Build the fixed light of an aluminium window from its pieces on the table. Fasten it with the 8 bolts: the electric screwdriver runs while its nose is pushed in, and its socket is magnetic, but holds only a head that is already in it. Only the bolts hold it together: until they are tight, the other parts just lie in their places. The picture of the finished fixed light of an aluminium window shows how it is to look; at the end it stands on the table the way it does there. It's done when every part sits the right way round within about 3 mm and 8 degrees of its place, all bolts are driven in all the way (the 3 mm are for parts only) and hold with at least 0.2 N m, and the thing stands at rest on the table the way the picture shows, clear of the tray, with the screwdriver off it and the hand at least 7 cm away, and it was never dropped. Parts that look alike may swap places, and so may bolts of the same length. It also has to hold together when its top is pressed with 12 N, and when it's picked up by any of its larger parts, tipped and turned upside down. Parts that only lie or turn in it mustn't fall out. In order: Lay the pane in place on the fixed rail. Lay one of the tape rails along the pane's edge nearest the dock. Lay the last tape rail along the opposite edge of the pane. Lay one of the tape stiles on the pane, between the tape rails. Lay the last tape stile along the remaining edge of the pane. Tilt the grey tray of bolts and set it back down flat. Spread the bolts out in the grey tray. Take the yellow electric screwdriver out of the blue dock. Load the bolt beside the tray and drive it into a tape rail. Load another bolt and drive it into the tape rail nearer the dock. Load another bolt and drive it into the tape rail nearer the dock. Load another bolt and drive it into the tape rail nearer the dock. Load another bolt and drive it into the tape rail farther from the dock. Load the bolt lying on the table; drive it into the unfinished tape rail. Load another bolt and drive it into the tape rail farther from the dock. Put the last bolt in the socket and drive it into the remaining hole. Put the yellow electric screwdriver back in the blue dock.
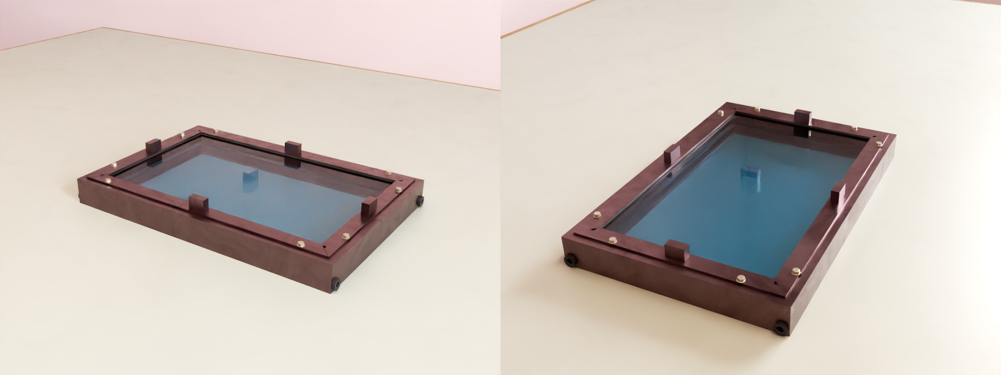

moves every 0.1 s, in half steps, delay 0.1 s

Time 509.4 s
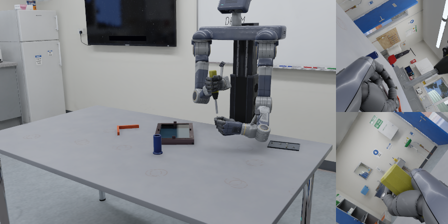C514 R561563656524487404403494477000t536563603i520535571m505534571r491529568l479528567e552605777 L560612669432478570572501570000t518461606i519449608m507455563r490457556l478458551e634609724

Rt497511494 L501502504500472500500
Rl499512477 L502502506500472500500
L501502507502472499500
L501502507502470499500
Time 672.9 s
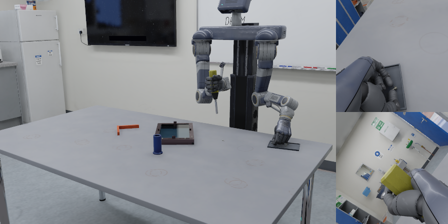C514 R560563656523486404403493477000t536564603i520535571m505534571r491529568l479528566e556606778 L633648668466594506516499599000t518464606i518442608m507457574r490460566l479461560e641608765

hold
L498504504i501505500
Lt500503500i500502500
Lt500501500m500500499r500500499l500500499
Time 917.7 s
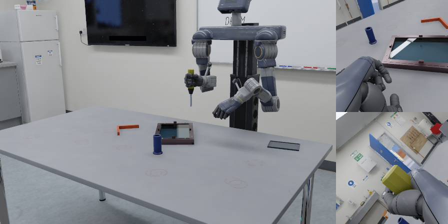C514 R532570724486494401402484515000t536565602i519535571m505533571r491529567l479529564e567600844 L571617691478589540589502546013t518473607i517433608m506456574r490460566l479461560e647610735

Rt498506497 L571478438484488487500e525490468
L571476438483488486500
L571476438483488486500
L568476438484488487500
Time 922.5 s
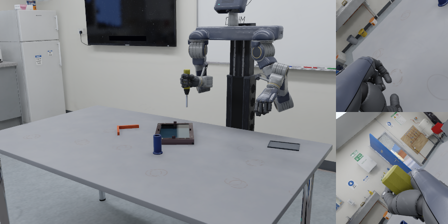C514 R521570713486494401402484514000t536565602i520535571m506534571r491529568l479529564e553600831 L606604638500600500572500569013t518473607i517433608m506456574r490460566l479461560e650602704

B540493501
Rm499512487 B527495501
B512498500
hold
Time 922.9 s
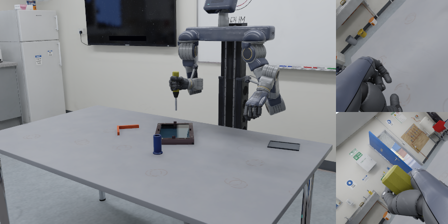C514 R509571702487494401402484514000t536565602i520535571m506534571r491529568l479529564e544599823 L594604627500600501572499569013t518473607i517433608m506456574r490460566l479461560e641602696

hold
hold
hold
hold
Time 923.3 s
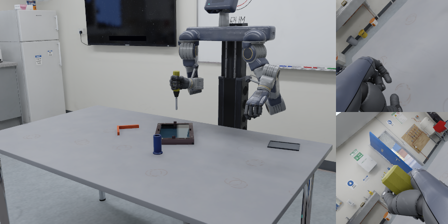C514 R510570703487494401402484514000t536565602i520535571m505534571r491529568l479529564e544600823 L595604628499600500572500569013t518473607i517433608m506456574r490460566l479461560e641602696

hold
Rl498511481
R502498506
hold
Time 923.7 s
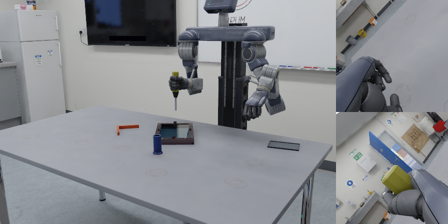C514 R509570703487494401402484514000t536565602i520535571m505534571r491529568l479529564e544600823 L595604628500600500572500569013t518473607i517433608m506456574r490460566l479461560e641602696

R500498503
Rl499511481
R500498503m500512487
R493504495503500500500
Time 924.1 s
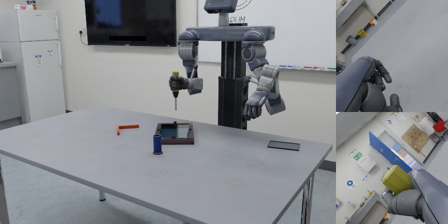C514 R509570703487494401402484514000t536565602i520535571m505534571r491529568l479529564e544600823 L595604627500600500572500569013t518473607i517433608m506456574r490460566l479461560e641602696

R484510484506500498500
R471518472507498496500t497505497
R458524462510498497500
R449530454512498495500m500512486
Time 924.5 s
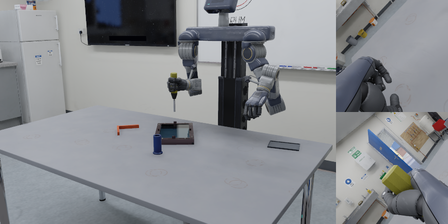C514 R506573699487497401402485513000t536565602i520535571m505534571r491529568l479529564e545602819 L595604628500600500572500569013t518473607i517433608m506456574r490460566l479461560e641602696

R448532450515498496500
R451532450515498496500
R453530456513498494500r498514484
R463524468510500497500
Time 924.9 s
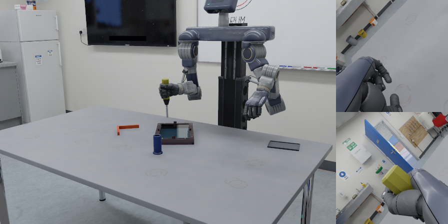C514 R495580687489505401401487510000t536565602i520535571m506533571r491529568l479529564e543607806 L595604627500600500572500569013t518473607i517433608m506456574r490460566l479461560e641602696

R475516479509500498500
R488508489
hold
hold
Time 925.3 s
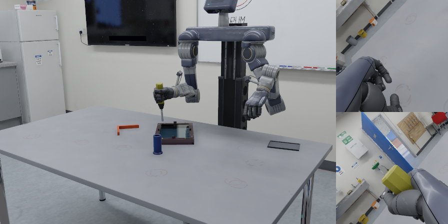C514 R489584681490510401401489509000t536565602i520535571m506533571r491529567l479529564e540609800 L595604628500600500572500569013t518473607i517433608m506456574r490460566l479461560e641602696

R501498504
Rm500512487r498514485
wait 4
Rl499512480
hold
R502498499
R500496482500500500500
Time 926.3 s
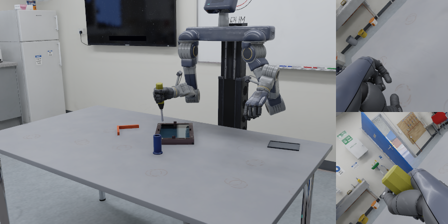C514 R489584681490511401401488509000t536565602i520535571m506533571r491529567l479529564e540609800 L595604628500600500572500569013t518473607i517433608m506456574r490460566l479461560e641602696

R498494460498500501500m499512487r499514485
R495488434497500503500t498506497
R492482416494500502500
R491482406493500504500
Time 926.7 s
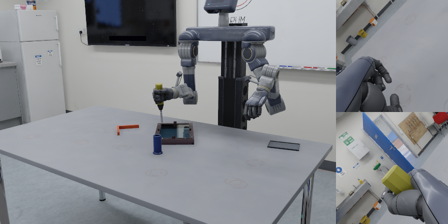C514 R488583670490507401401488509000t536565602i520535571m505533571r491529567l479529564e531611786 L595604628500600500572500569013t518473607i517433608m506456574r490460566l479461560e641602696

R493484401493500504500
R496482402494500502500t498506496
R496482404494500502500
R498484408493500504500r498514485
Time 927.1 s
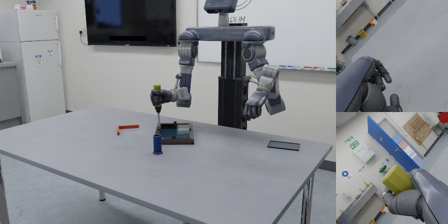C514 R486579647490500400402486510000t537565602i520535571m505533571r491529567l479529564e522608766 L595604627500600500572500569013t518473607i517433608m506456574r490460566l479461560e641602696

R498488413494500502500m500512487
R496502436497500503500
R495516463
R498524486500500500500l499512481
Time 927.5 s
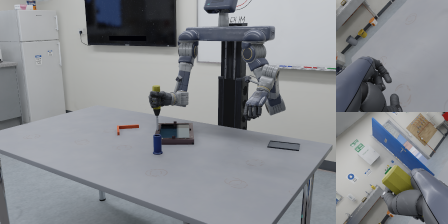C514 R486578631490495401402484511000t537565602i520535571m505533571r491529567l479529564e518603754 L595604627500600500572500569013t518473607i517433608m506456574r490460566l479461560e641602696

R499524498
R500522503
R500520503
R500520503
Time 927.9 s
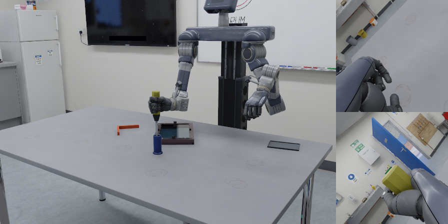C514 R485583629490494401402484511000t537565602i520535571m505533571r491529567l479529564e517602753 L595604628500600500572500569013t518473607i517433608m506456574r490460566l479461560e641602696

R500522503
R500530503
R500538503
R498542504
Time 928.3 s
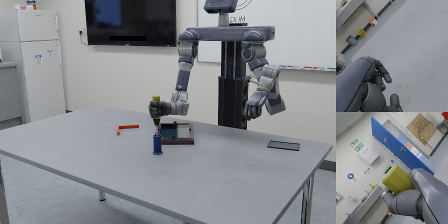C514 R485589629490494401402484511000t537565602i520535571m505533571r491529567l479529564e517603753 L595604627500600500572500569013t518473607i517433608m506456574r490460566l479461560e641602696

R498540504l498511481
R499534506
R501526504
R501514502
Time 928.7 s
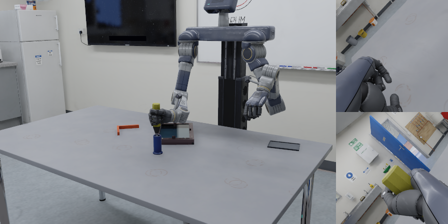C514 R485598629490494401402484511000t537565602i520535571m505533571r491529567l479529564e517603753 L595604627500600500572500569013t518473607i517433608m506456574r490460566l479461560e641602696

Rt497505497
R500496503
hold
Rl499512481
hold
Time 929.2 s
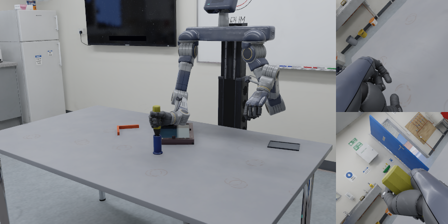C514 R485600629490494401402484511000t536565602i520535571m505533571r491529567l479529564e517602753 L595604627500600500572500569013t518473607i517433608m506456574r490460566l479461560e641602696

R500498503
R498502501
R497504503
R498504501
R498504504
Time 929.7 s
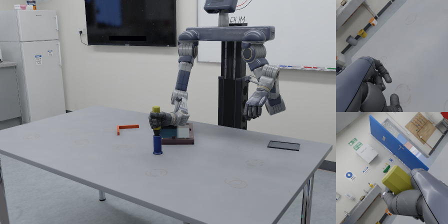C514 R485601629490494401402484511000t536565602i520535571m505533571r491529567l479529564e517602752 L595604627500600500572500569013t518473607i517433608m506456574r490460566l479461560e641602696

R498508504
R497510503
R500498503
Rr498514486
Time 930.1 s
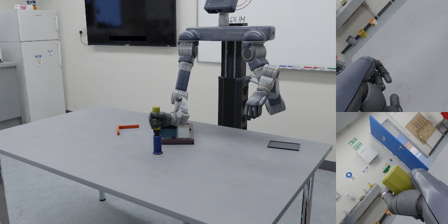C514 R485601629490495401402484511000t536565602i520535571m506533571r491529567l479529564e517602752 L595604628500600500572500569013t518473607i517433608m506456574r490460566l479461560e641602696

hold
hold
hold
hold
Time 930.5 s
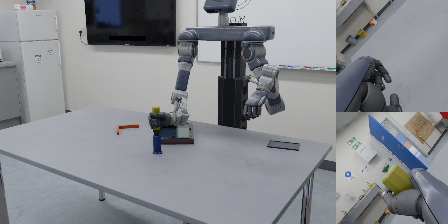C514 R485602629490495401402484511000t536565602i520535571m506533571r491529568l479529564e517602753 L595604627500600500572500569013t518473607i517433608m506456574r490460566l479461560e641602696

hold
hold
R497494503
R497492503
R499490506r499514485
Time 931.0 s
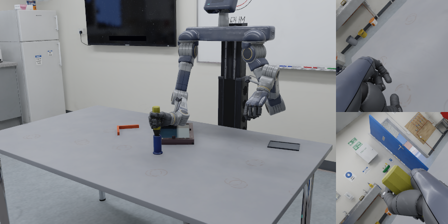C514 R485601629490495401402484511000t536565602i520535571m506533571r491529568l479529564e517602753 L595604627500600500572500569013t518473607i517433608m506456574r490460566l479461560e641602696

R501490510500500503500
R501494510t498505497
hold
R500498503500500500500m500513488
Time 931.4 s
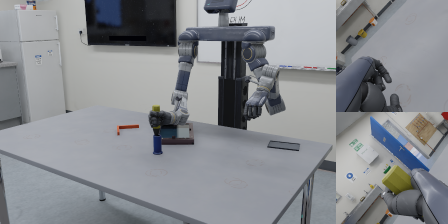C514 R485600630490494401402483511000t536565602i520535571m506533571r492529568l479529564e517603754 L595604628500600500572500569013t518473607i517433608m506456574r490460566l479461560e641602696

hold
R500496503
Rr498514485
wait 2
R500498503
R500502503m499512487
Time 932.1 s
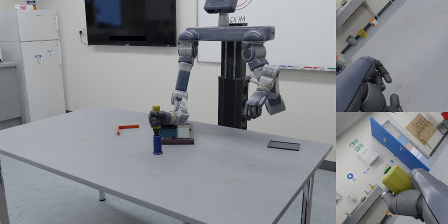C514 R485600630490493401402483511000t536565602i520535571m506534571r491529568l479529564e517603754 L595604627500600500572500569013t518473607i517433608m506456574r490460566l479461560e641602696

R500504503
R500504503
R500502503
R500504503
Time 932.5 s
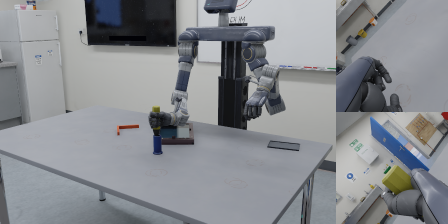C514 R485601630490493401402483511000t536565602i520535571m505534571r491529568l479529564e517603753 L595604627500600500572500569013t518473607i517433608m506456574r490460566l479461560e641602696

R500506503
R500498503m500512487
hold
Rl498511481
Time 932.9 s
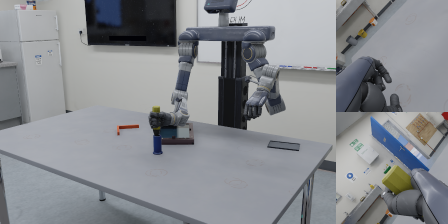C514 R485601630490494401402483511000t536565602i520535571m505534571r491529568l479529564e517603753 L595604628500600500572500569013t518473607i517433608m506456574r490460566l479461560e641602696

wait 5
R498496504l499512481
R500494503
R500492500t497506497
R499492493502500499500
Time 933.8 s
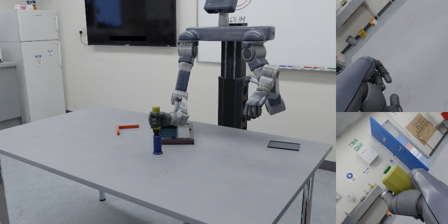C514 R485601630490494401402483511000t536565602i520535571m505534571r491529568l479529564e517603754 L595604627500600500572500569013t518473607i517433608m506456574r490460566l479461560e641602696

R499494490
R501494494502500499500
hold
hold
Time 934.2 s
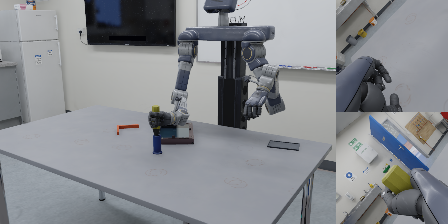C514 R485600628490494401402484511000t536565602i520535571m505534571r491529568l479529564e517602752 L595604627500600500572500569013t518473607i517433608m506456574r490460566l479461560e641602696

hold
hold
R498498501m500512486
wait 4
R500500503t498506496
R500502503
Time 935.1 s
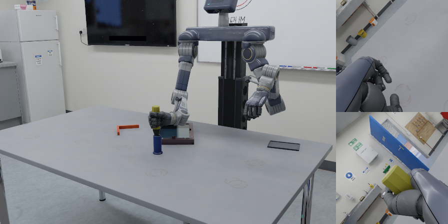C514 R485600628490494401402484511000t536565602i520535571m506533571r491529568l479529564e517602752 L595604627500600500572500569013t518473607i517433608m506456574r490460566l479461560e641602696

R500504503
R501502502
R501504502
R501508502
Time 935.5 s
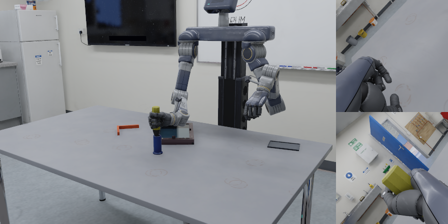C514 R485601628490494401402484511000t536565602i520535571m506533571r491529568l479529564e517602751 L595604628500600500572500569013t518473607i517433608m506456574r490460566l479461560e641602696

R500498503r498514484
Rm499512487
hold
hold
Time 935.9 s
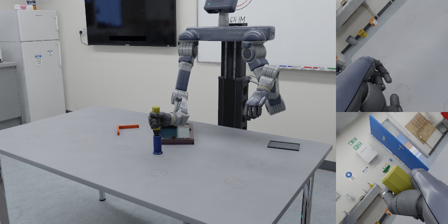C514 R485601628490495401402484511000t536565602i520535571m506533571r491529567l479529564e517602751 L595604627500600500572500569013t518473607i517433608m506456574r490460566l479461560e641602696

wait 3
Rm500512487
Rt498506497
R500494503
R501492504r498514485
R505492506
R509494508
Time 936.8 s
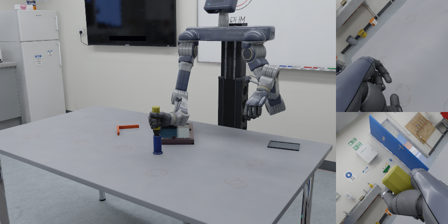C514 R485601628490495401402484511000t537565602i520535571m505533571r491529567l479529564e517602752 L595604627500600500572500569013t518473607i517433608m506456574r490460566l479461560e641602696

hold
R501494504500502500500
Rr499514485
Rt497506496
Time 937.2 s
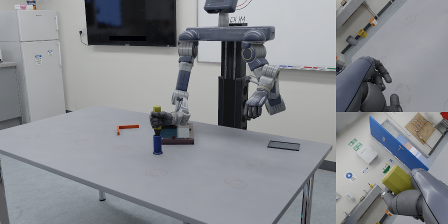C514 R486601629489494401402484512000t537565602i520535571m505533571r491529567l479529564e518602752 L595604628500600500572500569013t518473607i517433608m506456574r490460566l479461560e641602696

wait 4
R500498503
R500502503r498514485
R498504501
R500504500
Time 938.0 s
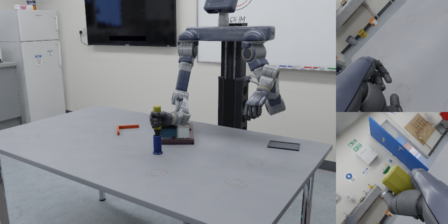C514 R486601629489494401402484512000t536565602i520535571m505533571r491529567l479529564e518602752 L595604627500600500572500569013t518473607i517433608m506456574r490460566l479461560e641602696

R501504502
R500506503
R500510503
R500498503t498505497l498511482
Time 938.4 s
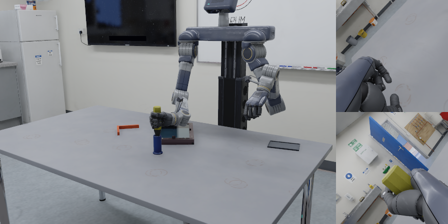C514 R486601629489494401402484512000t536565602i520535571m506533571r491529567l479529564e518602751 L595604628500600500572500569013t518473607i517433608m506456574r490460566l479461560e641602696

hold
hold
hold
hold
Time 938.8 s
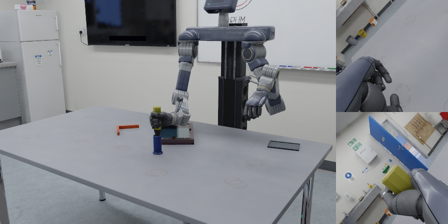C514 R486601629489494401402484512000t536565602i520535571m506533571r491529567l479529564e518602752 L595604628500600500572500569013t518473607i517433608m506456574r490460566l479461560e641602696

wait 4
R500496503l499511481
R498492504
R492492506500498500500
R485494507
R487496506
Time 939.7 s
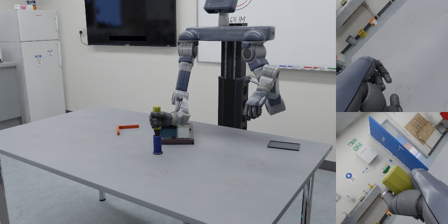C514 R485601629490494401402484511000t536565602i520535571m506533571r491529567l479529564e518602752 L595604627500600501572500569013t518473607i517433608m506456574r490460566l479461560e641602696

R494496505501500502500
R500496503r498514486
hold
hold
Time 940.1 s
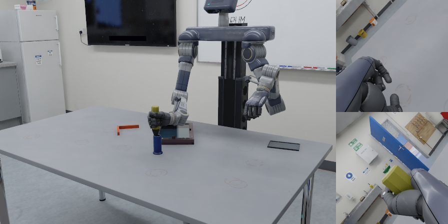C514 R484601630490494401402484511000t536565602i520535571m506533571r491529567l479529564e517603753 L595604627500600500572500569013t518473607i517433608m506456574r490460566l479461560e641602696

Rt497506497
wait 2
R500498503
R500500503
R501504502
R501504502
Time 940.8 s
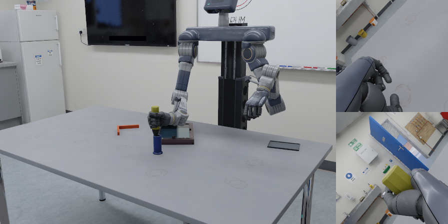C514 R484601630490494401402484511000t536565602i520535571m506533571r491529568l479529564e517603753 L595604627500600500572500569013t518473607i517433608m506456574r490460566l479461560e641602696

R500506503
R498508501r499514485
R500498503l499512481
hold
